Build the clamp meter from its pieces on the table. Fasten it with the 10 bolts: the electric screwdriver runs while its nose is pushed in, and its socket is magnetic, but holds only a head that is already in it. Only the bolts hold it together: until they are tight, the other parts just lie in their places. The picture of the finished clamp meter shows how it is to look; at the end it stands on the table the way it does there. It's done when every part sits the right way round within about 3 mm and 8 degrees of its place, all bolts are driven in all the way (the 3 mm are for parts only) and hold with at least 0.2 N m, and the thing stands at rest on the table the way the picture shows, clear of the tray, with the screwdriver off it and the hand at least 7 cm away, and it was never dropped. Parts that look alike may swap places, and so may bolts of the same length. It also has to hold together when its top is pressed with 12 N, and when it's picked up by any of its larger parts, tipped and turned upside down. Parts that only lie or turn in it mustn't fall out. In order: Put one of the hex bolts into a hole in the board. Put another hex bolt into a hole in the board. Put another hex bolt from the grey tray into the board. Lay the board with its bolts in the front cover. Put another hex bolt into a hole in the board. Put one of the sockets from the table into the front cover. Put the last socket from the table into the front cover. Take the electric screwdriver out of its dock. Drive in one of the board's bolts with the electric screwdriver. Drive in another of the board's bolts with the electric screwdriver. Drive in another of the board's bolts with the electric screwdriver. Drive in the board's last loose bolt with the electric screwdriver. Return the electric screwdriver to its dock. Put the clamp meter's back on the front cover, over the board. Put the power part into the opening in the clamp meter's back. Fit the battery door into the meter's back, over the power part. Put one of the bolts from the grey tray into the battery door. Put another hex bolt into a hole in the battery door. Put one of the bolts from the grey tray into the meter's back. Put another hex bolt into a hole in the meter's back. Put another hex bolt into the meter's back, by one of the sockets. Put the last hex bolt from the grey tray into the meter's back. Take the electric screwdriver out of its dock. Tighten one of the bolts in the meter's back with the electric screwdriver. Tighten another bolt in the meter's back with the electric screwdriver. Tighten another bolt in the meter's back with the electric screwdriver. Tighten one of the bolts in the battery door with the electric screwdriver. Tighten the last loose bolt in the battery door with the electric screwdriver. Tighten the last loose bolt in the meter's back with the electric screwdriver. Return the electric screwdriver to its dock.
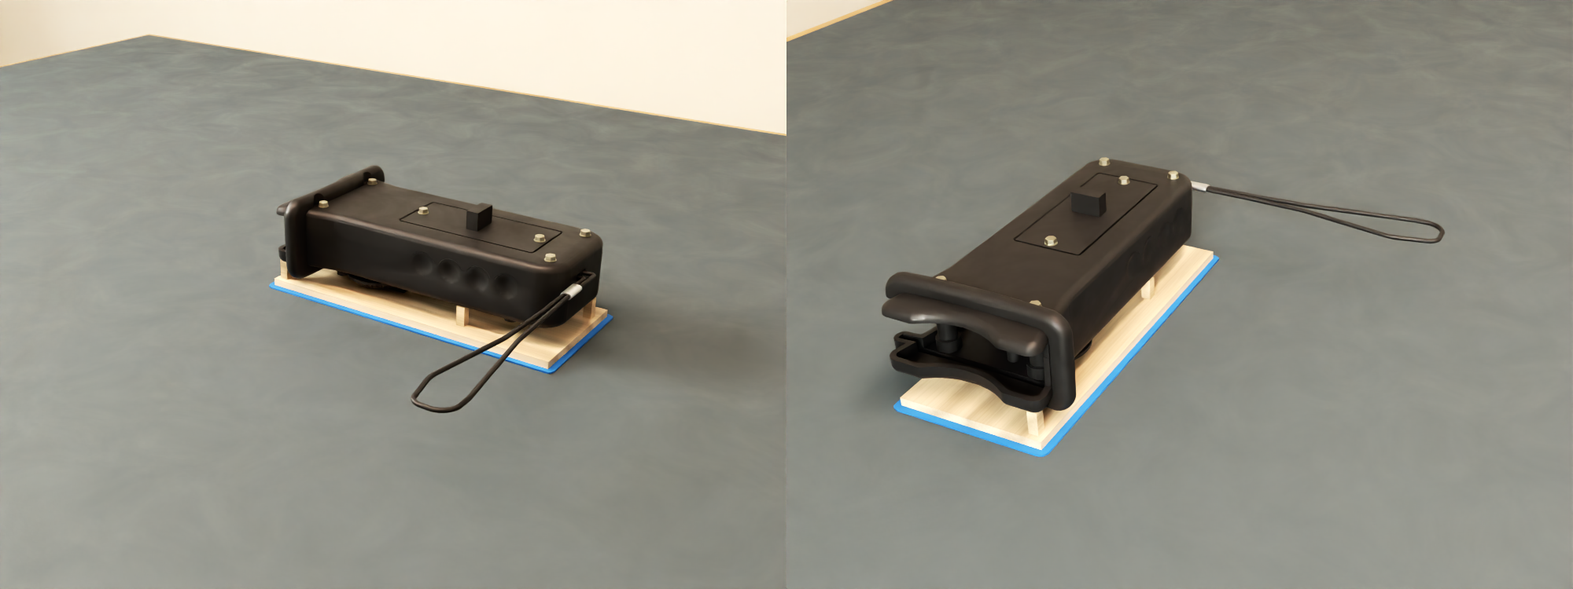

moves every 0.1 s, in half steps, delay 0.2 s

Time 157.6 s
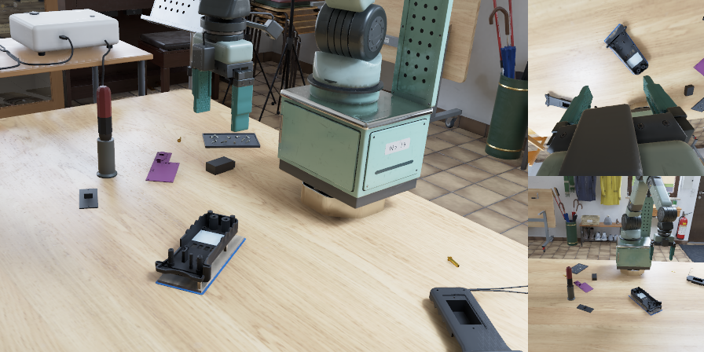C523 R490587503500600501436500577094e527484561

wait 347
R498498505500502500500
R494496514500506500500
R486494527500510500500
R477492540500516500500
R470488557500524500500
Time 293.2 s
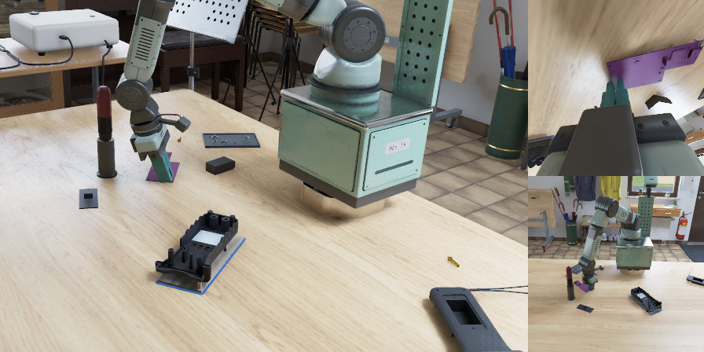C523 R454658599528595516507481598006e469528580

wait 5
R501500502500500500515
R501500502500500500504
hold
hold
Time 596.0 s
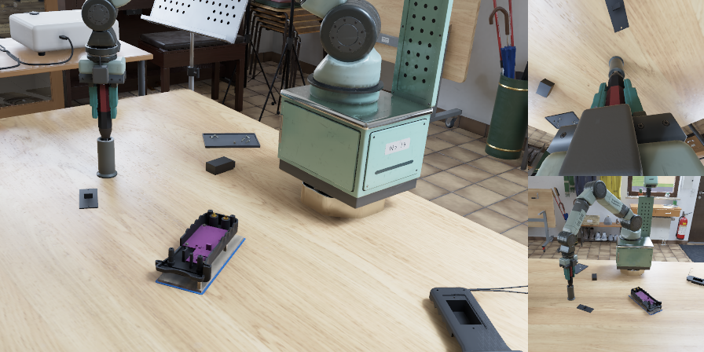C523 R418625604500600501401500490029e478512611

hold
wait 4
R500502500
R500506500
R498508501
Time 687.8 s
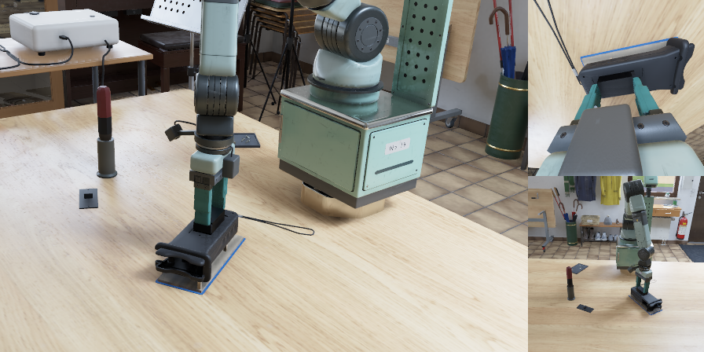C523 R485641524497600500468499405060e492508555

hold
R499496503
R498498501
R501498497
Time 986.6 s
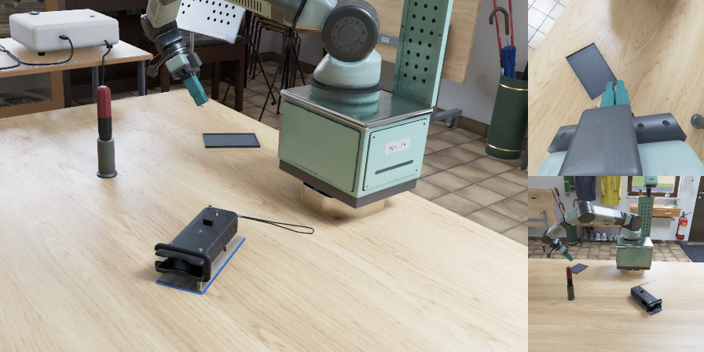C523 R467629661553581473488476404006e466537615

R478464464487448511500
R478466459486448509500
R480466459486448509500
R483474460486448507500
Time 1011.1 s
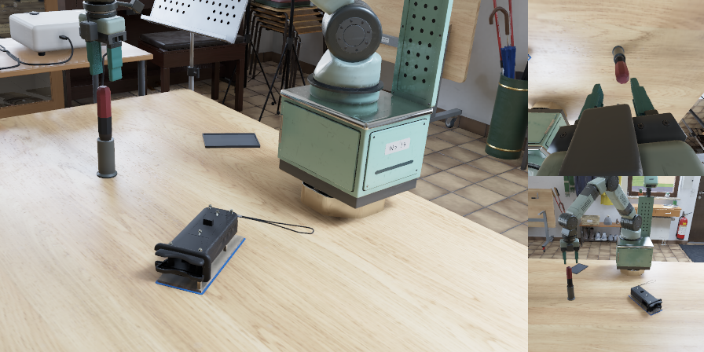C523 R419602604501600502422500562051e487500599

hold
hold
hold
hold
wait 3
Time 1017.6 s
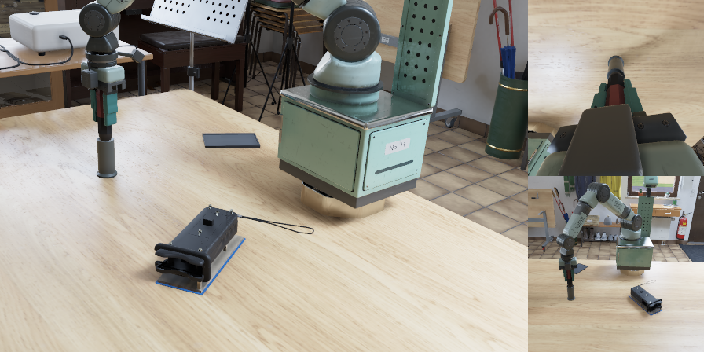C523 R418628606501600500422501563029e476513602

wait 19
R497498504
R497490504
R497476504
R499456503
R501438502
R501424502
R504420498500502500500
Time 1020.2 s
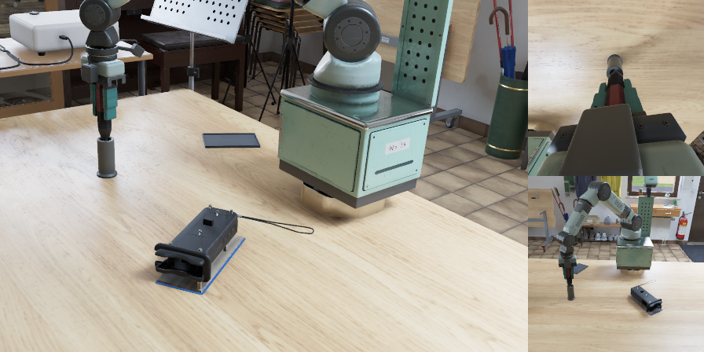C523 R418622606500600501422499563029e480508601

R508422485500506500500
R515430471500510500500
R521442456500516500500
R532452447499522498500
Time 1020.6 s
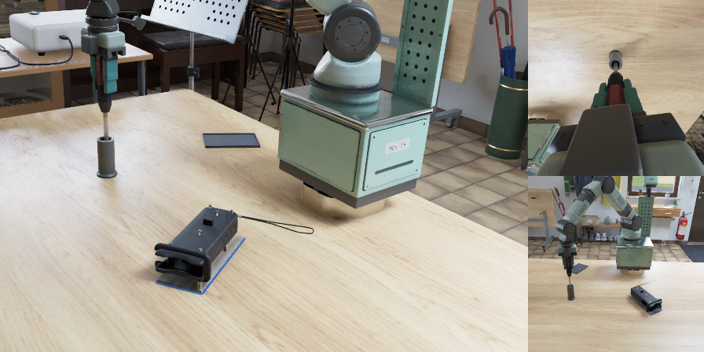C523 R419605604500600501424499565029e487499599

R547462433499530498500
R558468423500534500500
R566476415500538500500
R568482416500538500500
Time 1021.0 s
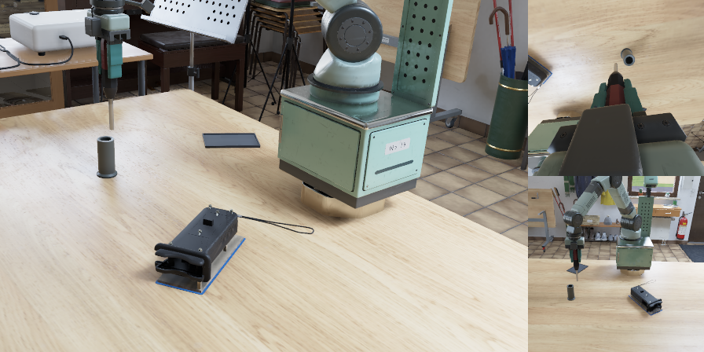C523 R428596591500600501438499578029e497491591

R577488421500538500500
R584494422500540500500
R584500426499542498500
R582502425499542498500
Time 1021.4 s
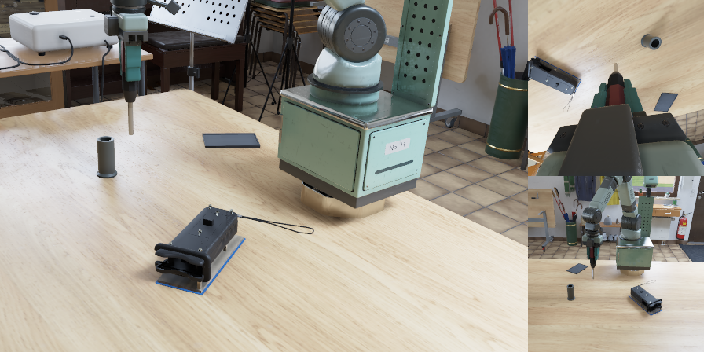C523 R446593571500600501466499594029e510484583

R584500426500542500500
R582502431500542500500
R584514435498542501500
R580528441500540500500
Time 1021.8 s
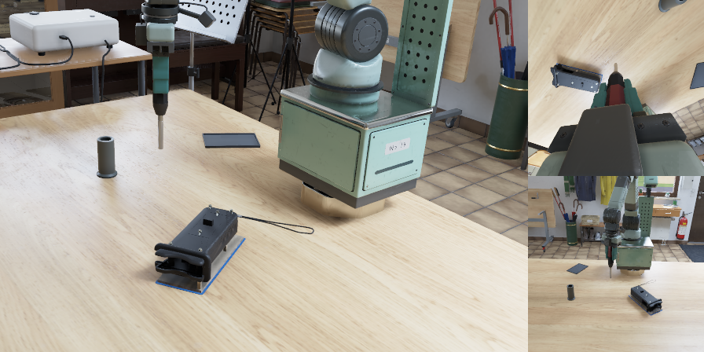C523 R464594556500600501497499600029e520481578

R573540449499534498500
R563548456499530498500
R548546466500524500500
R533538477500516500500
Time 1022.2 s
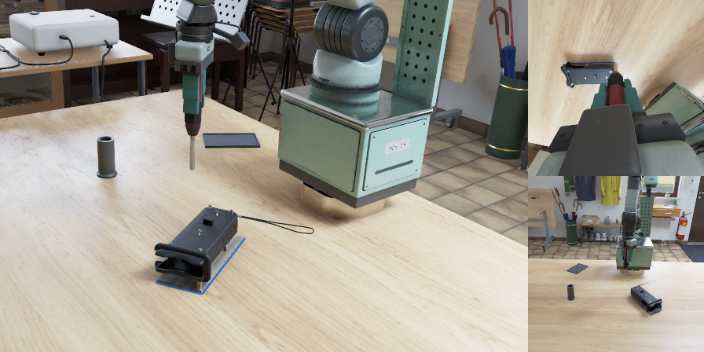C523 R478601545501600501521499598029e524481572

R518526487498508501500
R508518494500504500500
R501508497500502500500
hold
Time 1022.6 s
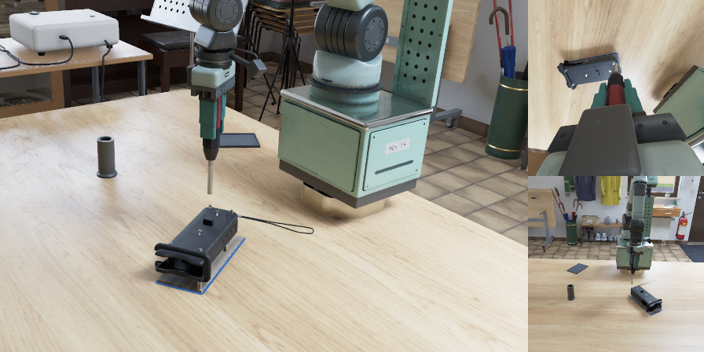C523 R484609541500600501531499595029e523483566

R500498500
hold
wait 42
R501504497
R502512495499500498500
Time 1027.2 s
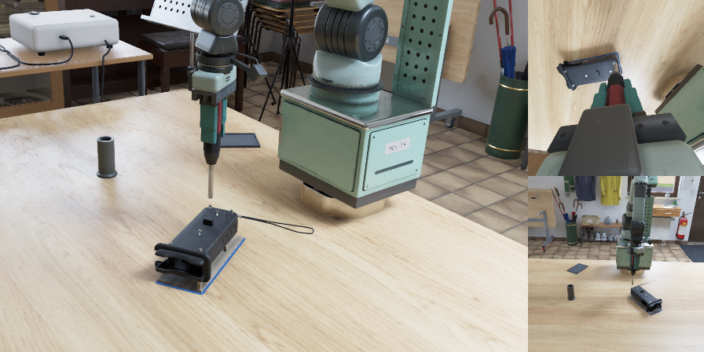C523 R484609540500600501532499595029e522483566

R503516492
hold
R501502497
hold
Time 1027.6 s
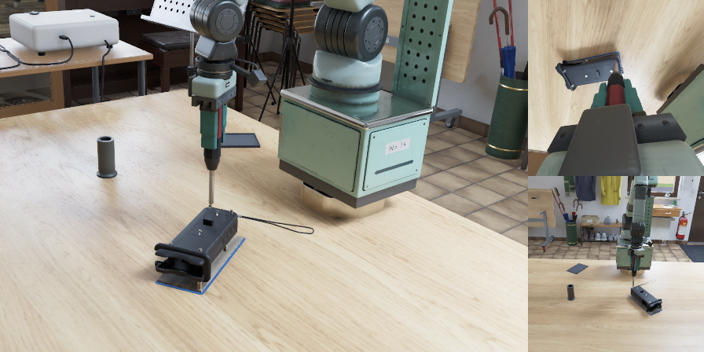C523 R485612539501600500532499595029e520485564

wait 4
R500500500
hold
R499500503
hold
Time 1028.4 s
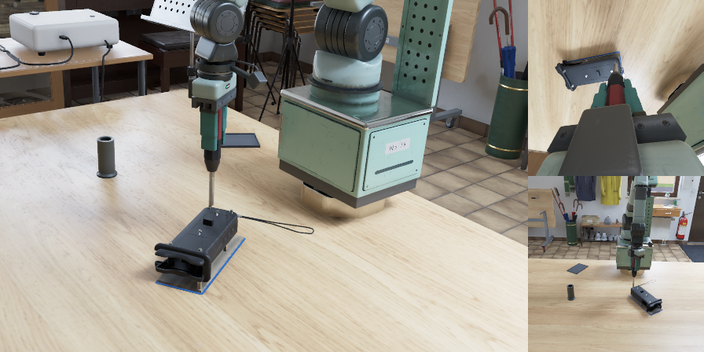C523 R485613539501600500532499595029e520485564

R499500503
R499500503
R498500501
R498498496
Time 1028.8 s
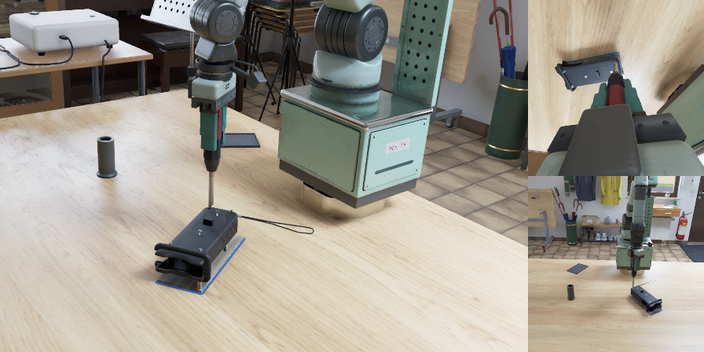C523 R485613540501600500532499595029e520485564

R501498497
hold
hold
hold
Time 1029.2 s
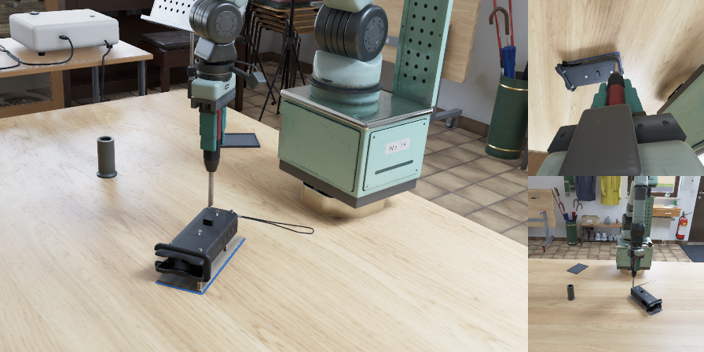C523 R485613539501600500532499595029e520485564

hold
hold
hold
hold
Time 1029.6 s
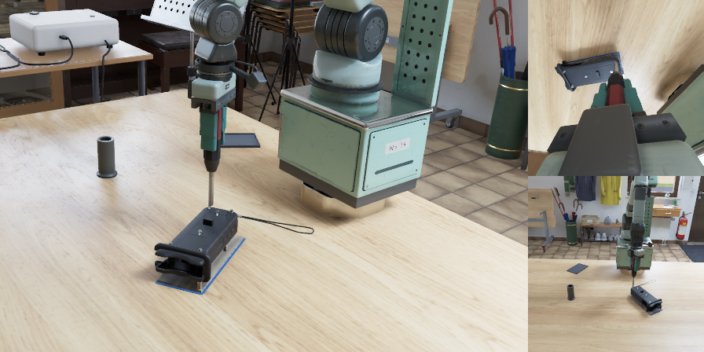C523 R485613539501600500532499595029e520485564

hold
R500502500
R500508500
R502510499
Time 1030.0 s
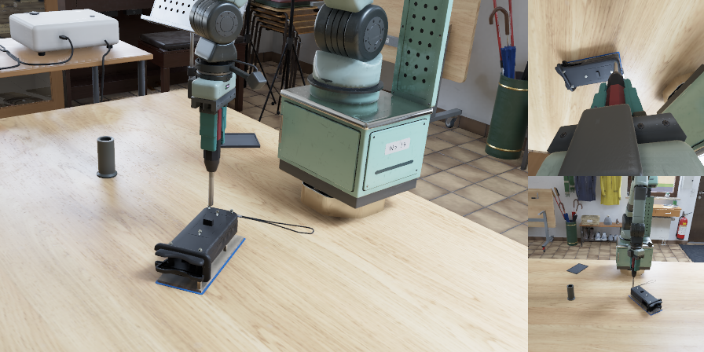C523 R484613539501600500532499595029e520485564

R502510499
hold
R503508501
hold
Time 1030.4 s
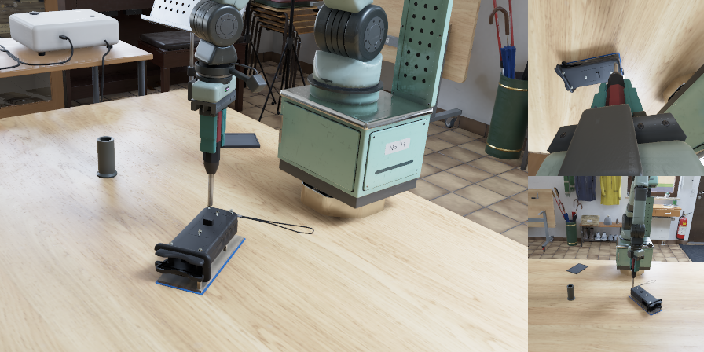C523 R484614539501600501532499595029e519486563

hold
R502508499
hold
hold
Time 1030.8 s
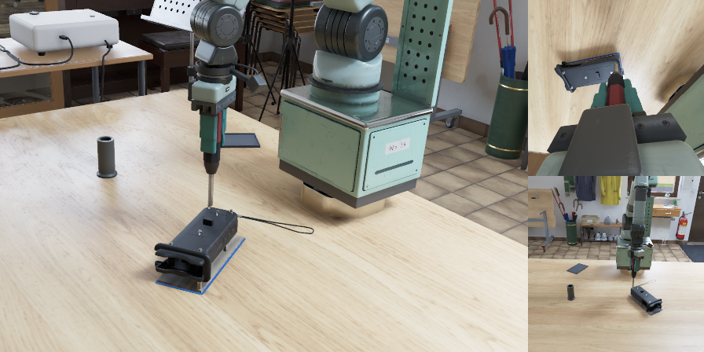C523 R485614539501600501532499595029e519486563

hold
hold
R503510501
hold
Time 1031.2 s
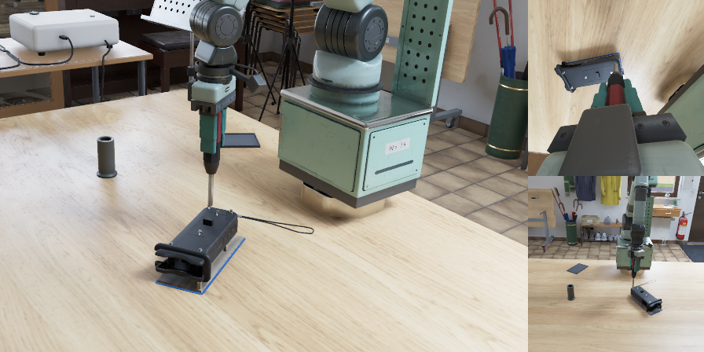C523 R484614539501600501532499595029e519486563

R503508501
hold
hold
hold
